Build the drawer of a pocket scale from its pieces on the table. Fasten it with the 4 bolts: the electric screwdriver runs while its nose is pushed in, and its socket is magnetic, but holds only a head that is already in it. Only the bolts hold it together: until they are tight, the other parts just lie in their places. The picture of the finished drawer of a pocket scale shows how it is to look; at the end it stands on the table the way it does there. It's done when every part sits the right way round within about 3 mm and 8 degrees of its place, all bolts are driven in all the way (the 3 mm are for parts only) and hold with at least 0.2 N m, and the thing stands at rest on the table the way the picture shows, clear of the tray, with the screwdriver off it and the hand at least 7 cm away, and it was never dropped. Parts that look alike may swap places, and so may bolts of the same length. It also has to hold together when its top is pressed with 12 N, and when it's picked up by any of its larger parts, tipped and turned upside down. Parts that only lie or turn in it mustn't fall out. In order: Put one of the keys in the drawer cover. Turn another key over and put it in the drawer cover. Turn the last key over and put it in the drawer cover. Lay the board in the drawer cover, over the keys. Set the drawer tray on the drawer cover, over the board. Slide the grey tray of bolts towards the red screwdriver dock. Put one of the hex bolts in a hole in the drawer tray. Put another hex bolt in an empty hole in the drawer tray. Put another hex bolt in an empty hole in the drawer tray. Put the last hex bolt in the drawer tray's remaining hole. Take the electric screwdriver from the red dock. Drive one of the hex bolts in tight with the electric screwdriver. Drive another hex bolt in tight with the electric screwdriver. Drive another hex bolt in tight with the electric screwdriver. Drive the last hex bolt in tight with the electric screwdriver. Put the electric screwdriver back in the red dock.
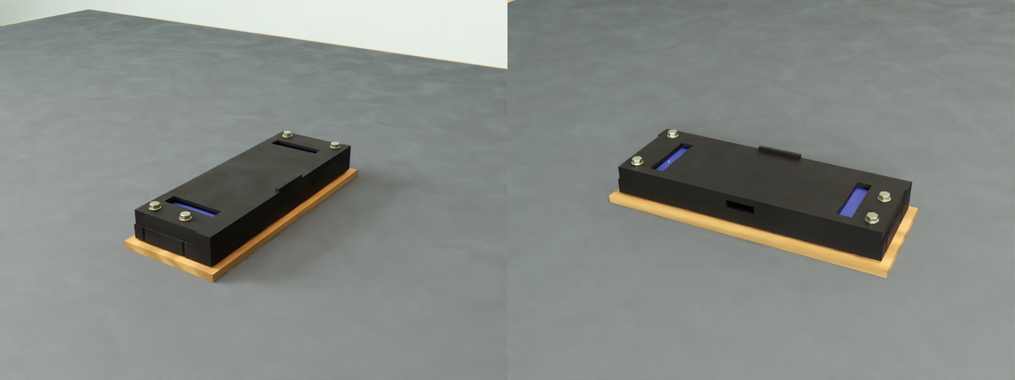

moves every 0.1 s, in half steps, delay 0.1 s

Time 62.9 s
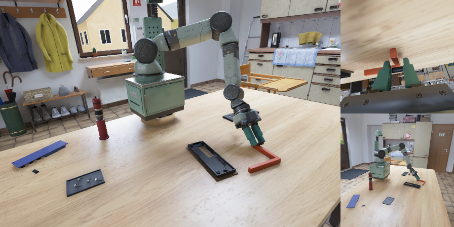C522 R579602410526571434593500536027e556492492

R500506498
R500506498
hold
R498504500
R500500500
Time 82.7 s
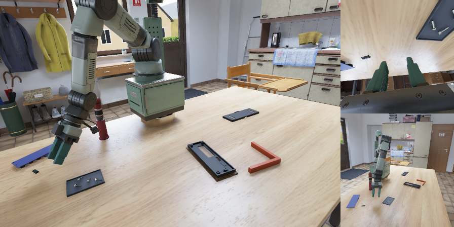C522 R389592384461577450578499438041e439470420

R404504519492484508500
R410512518492486508500
R435526514495490505500
R463536507497494503500
R484534504
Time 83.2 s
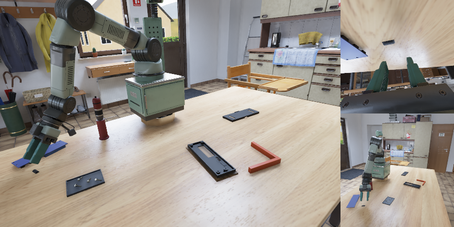C522 R366595388463571441585500447041e418477427

R495528503
R498518500
R500512500
R500508500
R500506500
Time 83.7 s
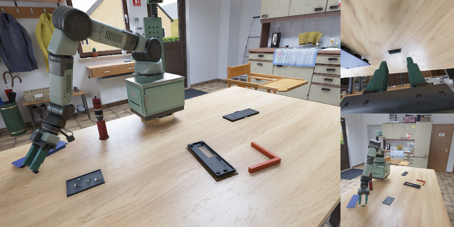C522 R364601388463571439586500448041e415484427

hold
hold
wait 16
R500502500500500500497
R500504500
R500508502
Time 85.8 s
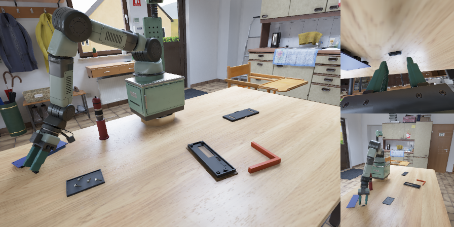C522 R364602389463571440586500448041e415485426

R500510502
R500510502
R500508500
R500508500
R500506500500502500503
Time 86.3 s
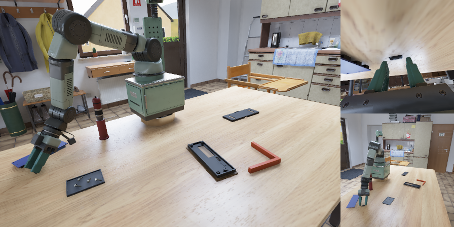C522 R364605389463571440586500448038e414487426

R500506500
R500506500500500500500
R500506500500498500497
R500500500500500500500
hold
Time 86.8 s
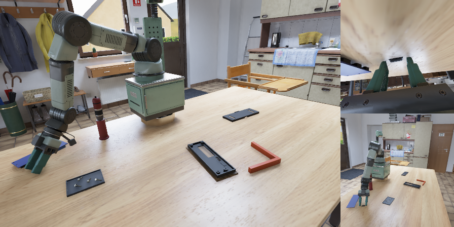C522 R364606389463571440585500448041e414488426

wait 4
R500500500500500500497
hold
hold
hold
R500500500500500500497
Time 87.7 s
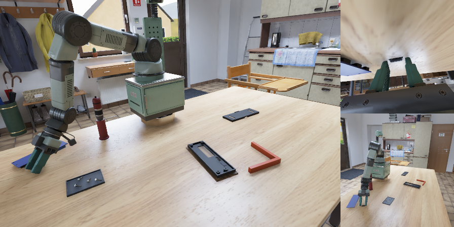C522 R364606389463571440585500447035e414488425

hold
R500500500500500500497
hold
R500500500500500500497
hold
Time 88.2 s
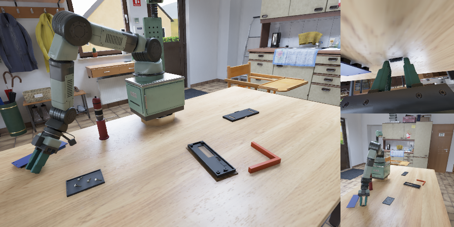C522 R364606389463571440585500447029e414488425

R500500500500500500497
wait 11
R500496500
R502478500
R508456498502500500500
R530442497505502497500
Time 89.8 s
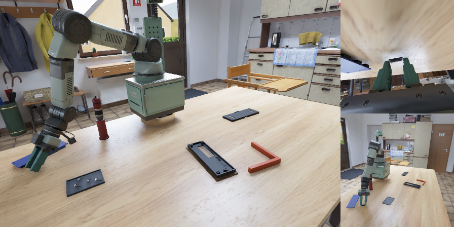C522 R364603389463571440585500447027e415486426

R554440495510504491500
R580462489516506488500
R594486488519508487500
R602500488521510485500
R600500490521510485500
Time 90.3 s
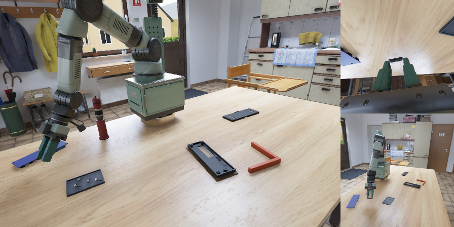C522 R382593387466580451582500443027e427470426

R600500490521510485500
R602500490521508485500
R598500489519508485500
R598500489519510483500
R600500488519510483500
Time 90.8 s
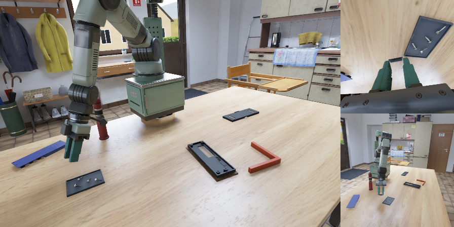C522 R408593385474592469577500437027e444463423

R600500490520510481500
R600500490520510481500
R600498488520510481500
R602500488520510481500
R600500490520510479500
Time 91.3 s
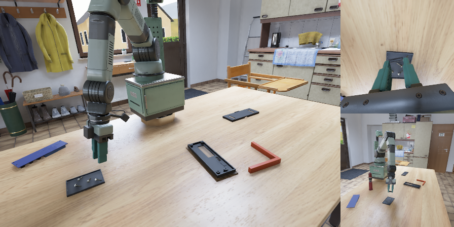C522 R434593383488598488571500430027e454461422

R601500492519510477500
R600498490519510477500
R600500490519510477500
R600500490519512475500e497522486
R599500492517512475500
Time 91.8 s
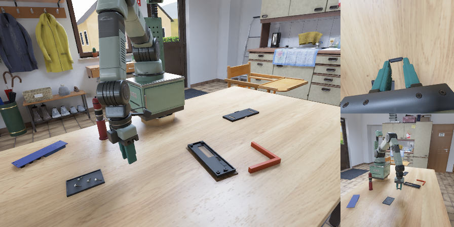C522 R461593381507600506564500423027e458463420

R599500492517512475500
R599500492517510477500
R599500492517510477500
R603500493515510476500
R605500493513510476500
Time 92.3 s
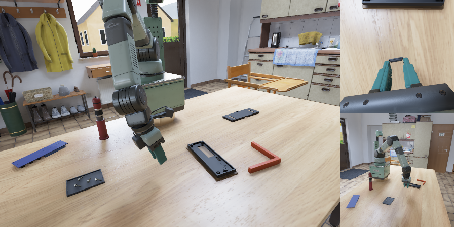C522 R487593380528594520556501417027e459470415

R603502493513510476500
R602502496513510476500e504542481
R604500495513510476500
R602498496511510479500
R604498495511508479500
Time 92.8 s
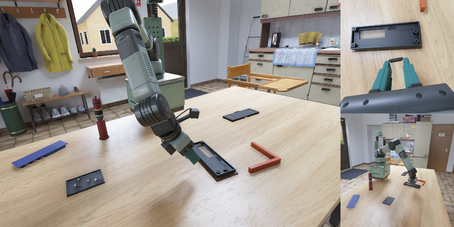C522 R513593379548583527549500413027e462480411

R604498495509508477500
R604498495509510477500
R604500495509510477500
R606498495509510477500
R604500495509510477500
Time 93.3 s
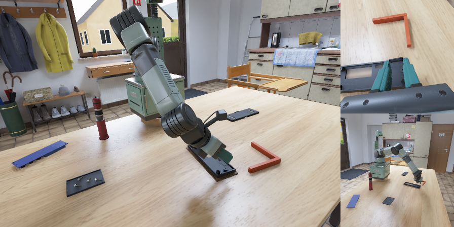C522 R540592379565570530542500409027e468491407

R594510496507508480500
R580522497506506482500
R555532499503506487500
R524536498
R508532498
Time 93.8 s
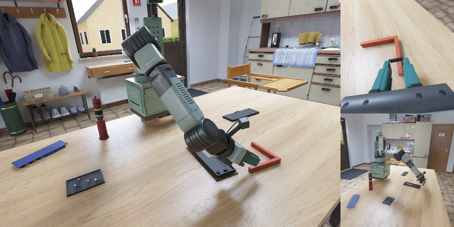C522 R560597379576558530536500407027e475506405

R502524500
R500516500
R500510500
R500506500
R498504500
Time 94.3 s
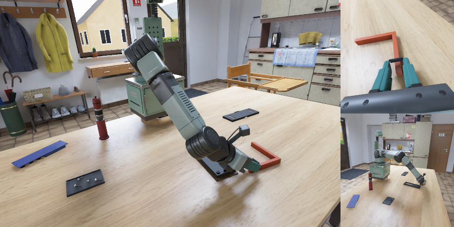C522 R561602378576558529536500407027e476511405

hold
R500502498
hold
R500500500502500500500
hold
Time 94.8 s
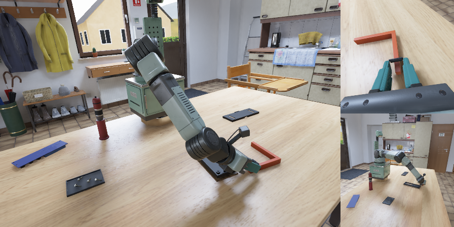C522 R561602378576558529536500407027e477512405

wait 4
R500502500
R498506499
R498510499
R498510500
R500508500
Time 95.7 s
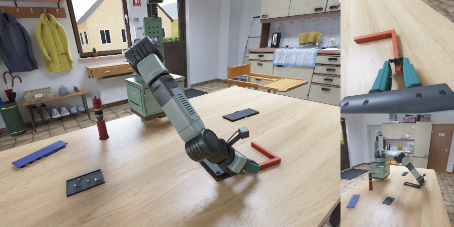C522 R560603378576557530536500407027e477513405

R500506500
R500506500
R500500500
hold
hold
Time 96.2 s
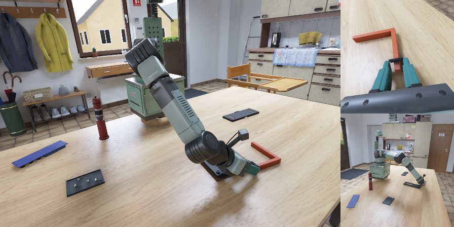C522 R560604378576557530536500407027e477514405

hold
hold
hold
R500500500500500500512
hold
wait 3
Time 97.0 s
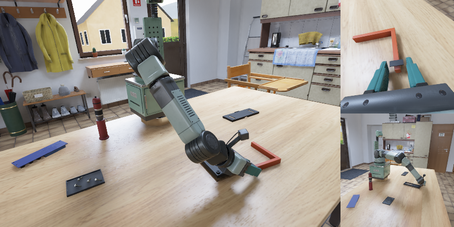C522 R560604378576557530536500407039e477514405

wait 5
R500500500498500500500
R498498500495500512500
R498496499492500525500
R498494499489500531500
R496496499488500534500
R494496499486500536500
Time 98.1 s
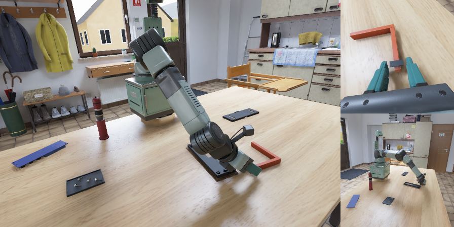C522 R560604378568569526536500407039e482506406

R496494499488500536500
R498494499488500534500
R498494499488500534500
R498494499488500536500
R498494499488500536500
